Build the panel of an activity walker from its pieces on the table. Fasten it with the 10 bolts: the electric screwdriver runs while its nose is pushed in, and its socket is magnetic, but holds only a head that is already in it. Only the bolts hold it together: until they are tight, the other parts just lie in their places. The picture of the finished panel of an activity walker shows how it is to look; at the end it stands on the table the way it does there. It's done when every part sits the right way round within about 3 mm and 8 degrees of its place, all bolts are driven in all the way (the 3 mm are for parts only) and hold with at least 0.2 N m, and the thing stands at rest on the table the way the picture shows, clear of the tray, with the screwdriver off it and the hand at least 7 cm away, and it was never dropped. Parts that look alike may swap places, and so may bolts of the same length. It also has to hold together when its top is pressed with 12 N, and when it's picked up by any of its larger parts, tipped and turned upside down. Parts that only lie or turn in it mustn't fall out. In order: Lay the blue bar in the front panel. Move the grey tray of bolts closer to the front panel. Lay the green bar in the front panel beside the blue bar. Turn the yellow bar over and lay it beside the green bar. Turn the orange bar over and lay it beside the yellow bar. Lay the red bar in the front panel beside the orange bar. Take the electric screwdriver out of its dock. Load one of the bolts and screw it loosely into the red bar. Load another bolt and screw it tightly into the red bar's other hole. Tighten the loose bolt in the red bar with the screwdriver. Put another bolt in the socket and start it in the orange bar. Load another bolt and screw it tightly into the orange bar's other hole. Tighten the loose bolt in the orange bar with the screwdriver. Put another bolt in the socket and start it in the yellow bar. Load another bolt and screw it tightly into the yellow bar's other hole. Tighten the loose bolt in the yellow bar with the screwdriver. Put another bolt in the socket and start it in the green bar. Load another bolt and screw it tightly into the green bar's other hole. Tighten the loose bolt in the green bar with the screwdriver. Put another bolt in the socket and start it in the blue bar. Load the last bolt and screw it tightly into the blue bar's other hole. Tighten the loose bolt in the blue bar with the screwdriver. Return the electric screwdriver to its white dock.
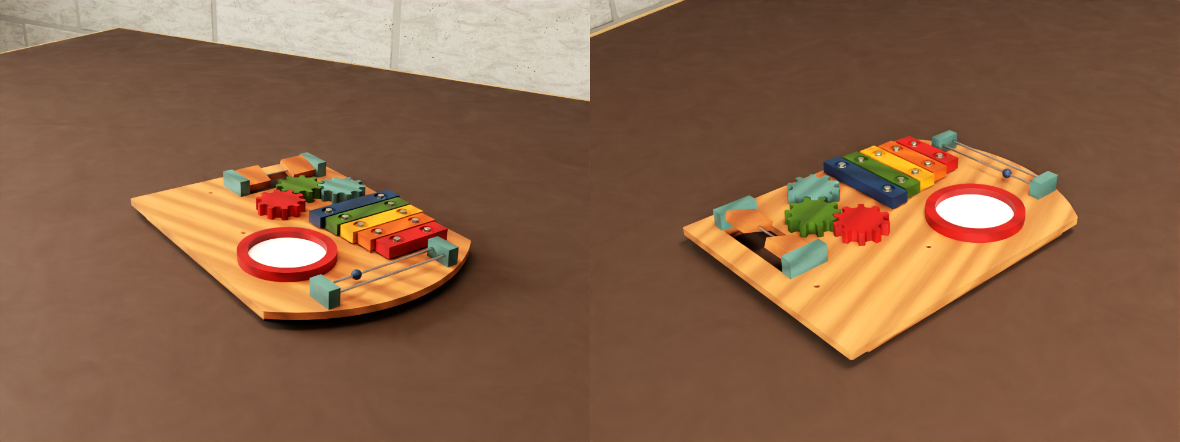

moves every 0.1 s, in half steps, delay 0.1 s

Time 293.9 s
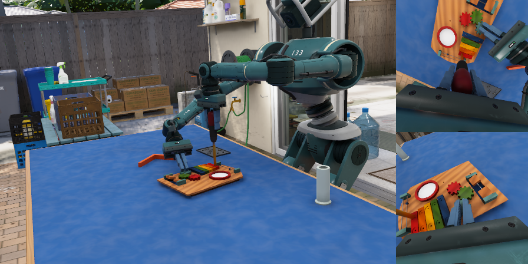C514 R480623606526556422405500468006e513568702 L510587618500600500431500573035e563533566

R502520501
hold
hold
hold
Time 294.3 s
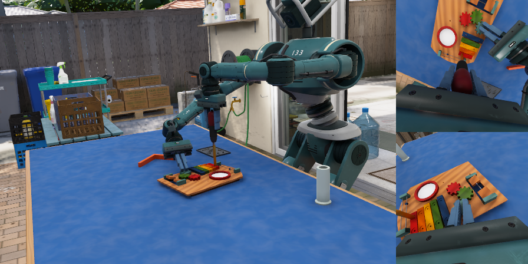C514 R480623606526556421405500468006e513568702 L510587618500600500431500573035e563533566

hold
hold
hold
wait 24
L498498499
